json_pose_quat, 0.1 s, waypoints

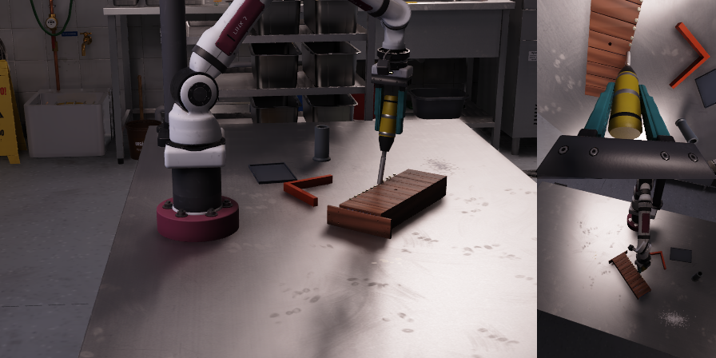R 423 137 172, -1 6 -100, -86 51 4, 37. Camera 50 -1636 621, 6 95 -30, 100 -6 -1
{"arm": {"position": [0.423, 0.137, 0.172], "rotation": [0.011, -0.493, 0.870, 0.030], "gripper": 0.037}}

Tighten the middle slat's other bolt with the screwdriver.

{"arm": {"position": [0.438, 0.154, 0.166], "rotation": [-0.054, -0.494, 0.868, 0.006], "gripper": 0.027}}
